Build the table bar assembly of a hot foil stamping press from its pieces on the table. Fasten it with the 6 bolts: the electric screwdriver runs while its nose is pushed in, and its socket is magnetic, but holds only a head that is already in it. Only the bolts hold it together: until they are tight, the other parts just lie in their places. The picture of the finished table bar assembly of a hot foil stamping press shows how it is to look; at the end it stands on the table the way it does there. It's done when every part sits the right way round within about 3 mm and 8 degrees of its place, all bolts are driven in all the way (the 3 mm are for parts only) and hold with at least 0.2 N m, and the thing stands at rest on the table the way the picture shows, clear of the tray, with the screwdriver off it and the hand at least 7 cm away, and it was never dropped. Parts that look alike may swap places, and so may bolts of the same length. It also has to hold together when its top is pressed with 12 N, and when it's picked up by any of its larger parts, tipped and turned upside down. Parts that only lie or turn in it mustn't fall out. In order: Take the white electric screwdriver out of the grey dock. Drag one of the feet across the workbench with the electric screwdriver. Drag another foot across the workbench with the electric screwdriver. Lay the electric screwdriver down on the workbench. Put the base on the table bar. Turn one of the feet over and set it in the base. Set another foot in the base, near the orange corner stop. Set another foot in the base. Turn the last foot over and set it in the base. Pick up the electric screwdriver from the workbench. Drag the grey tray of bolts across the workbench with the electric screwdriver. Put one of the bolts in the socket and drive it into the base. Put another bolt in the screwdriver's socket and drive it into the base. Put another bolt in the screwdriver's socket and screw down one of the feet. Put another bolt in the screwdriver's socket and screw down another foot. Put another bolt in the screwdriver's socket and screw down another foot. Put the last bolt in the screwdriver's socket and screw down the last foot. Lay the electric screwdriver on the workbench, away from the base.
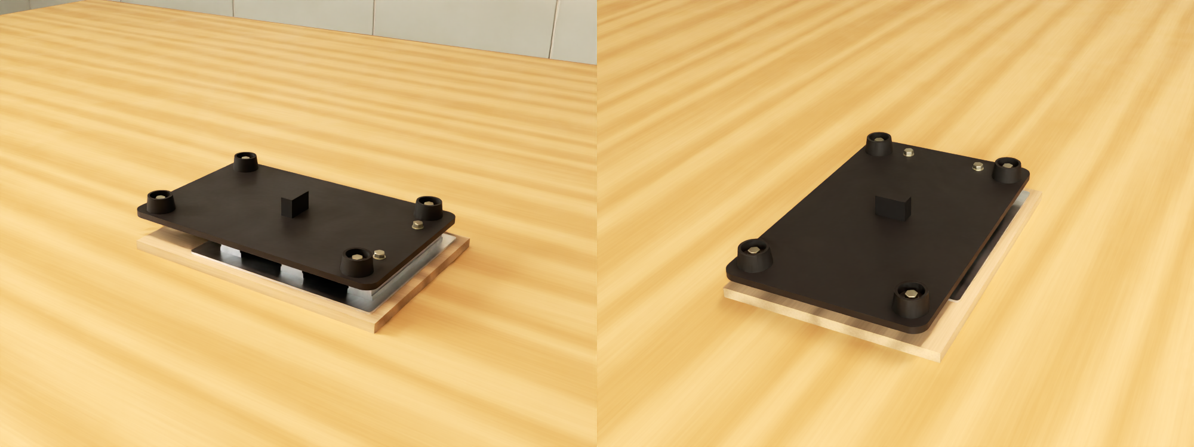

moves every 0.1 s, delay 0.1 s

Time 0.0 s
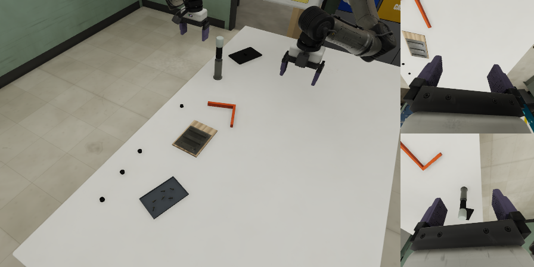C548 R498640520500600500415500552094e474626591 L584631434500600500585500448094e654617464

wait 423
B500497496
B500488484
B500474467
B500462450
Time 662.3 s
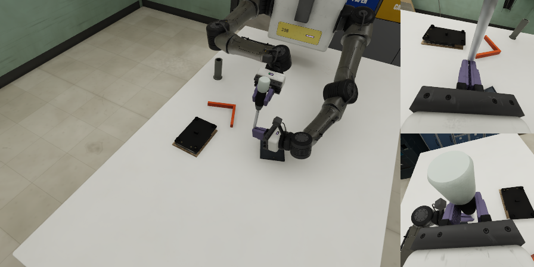C548 R554650426453541422414500551031e524642525 L555690428421522558559500581002e645672463

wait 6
R499501499
R498500499
hold
hold
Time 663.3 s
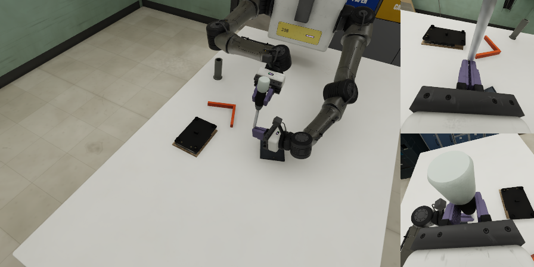C548 R553650426453541422414500551031e524642525 L555690428421522558559500581002e645671463

L500499500
hold
hold
R500501500
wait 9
R499501499
hold
R500501498
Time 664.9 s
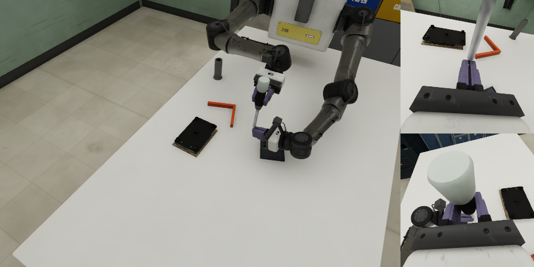C548 R553650426453541422414500551031e524642525 L555690428421522558559500581002e645672463

hold
R500500499
hold
R499501500
hold
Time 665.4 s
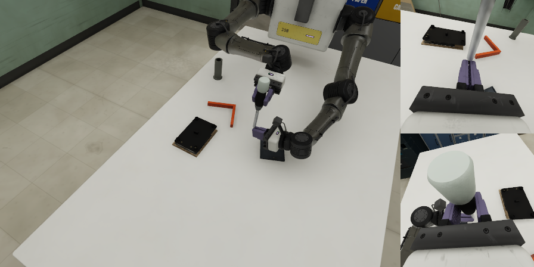C548 R553650426453541422414500551031e524642525 L555690428421522558559500581002e645672463

R500501500
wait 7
R499502500
R499503500
R499504500
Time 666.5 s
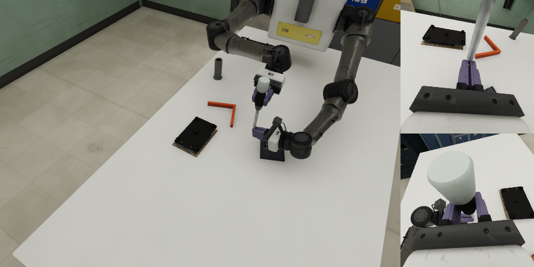C548 R553650426453541422414500551031e524643526 L555690428421522558559500581002e645672463

R499505500
R499506500
R500506500
R500505500 L500498500502500503500
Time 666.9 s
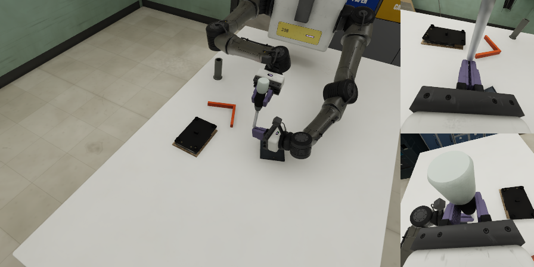C548 R553651426453541422414500551031e524643526 L555690428421522558559500581002e645672463

L499498500504500506500
L498498500506500508500
L498497500507500509500
L498497500506500509500
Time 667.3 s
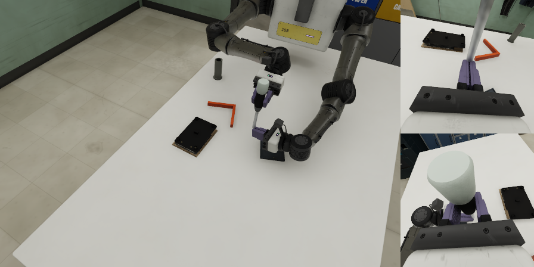C548 R553652426453540422414500551031e524644526 L555690428420512559559500581002e641672464

L498498500506500508500e488498504
Re500499500 L499498499504500506500
L499498500502500503508e496499501
hold
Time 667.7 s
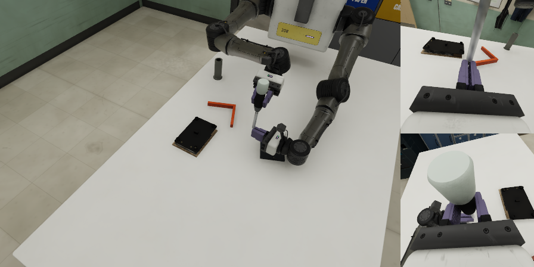C548 R553652426453540421414500551031e524643526 L554690428420500559559501580002e637670466

L500499499501499500508
R501501499 L500498499
R500500499
L499499499500500501500
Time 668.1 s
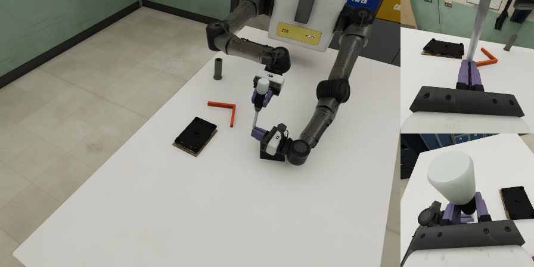C548 R553652426453540422414500551031e524643526 L554690428419500559559500581003e639672466

R499500499
R500501499
L500499500
hold
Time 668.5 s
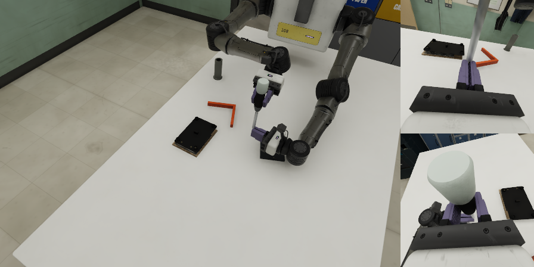C548 R553651426453541422414500552031e524643525 L554690428419499559559501581002e638671466

hold
hold
hold
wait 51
L500499500500500500514
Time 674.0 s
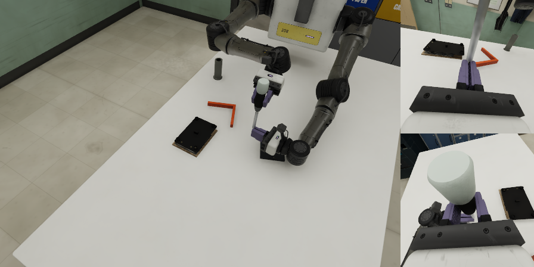C548 R553651426453541422414500552031e524643525 L554690428419499559559500581002e638671466

L500499500500500500507
hold
hold
hold
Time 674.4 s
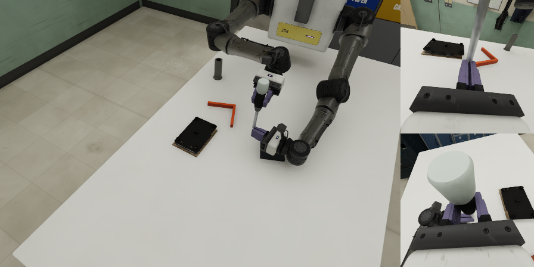C548 R553651426453541422414500552031e524643525 L554690428419500559559500581008e638672466

hold
L500499499
R500497500 L503499497
R500493500 L507500495
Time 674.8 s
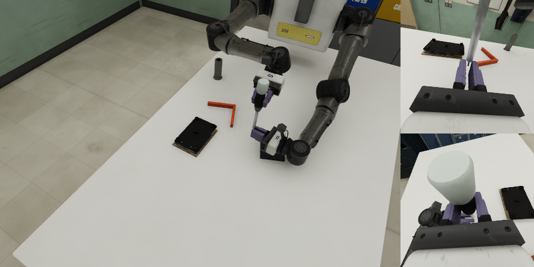C548 R553651426453541422414500551031e524643525 L554689428419500559559501581010e638671466

R494489500 L509501493494501500500
R487485500 L510502494486503499500
R474492501e486494510 L508501495479505499500
R462503502 L507503497474507499500
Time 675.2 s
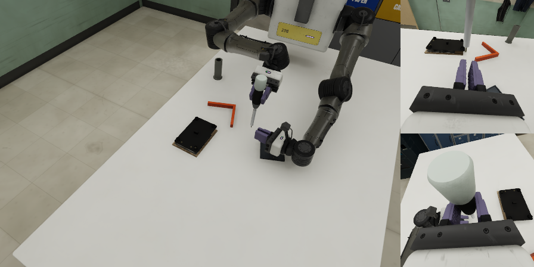C548 R548647426453541422414500552031e521641527 L558690425422511561562515577009e640669463

R455510504 L506504501472508499500
R453511504e478506520 L506504503472509498500
R454512504 L507505504472510498500
R455511503 L507504505472511499500
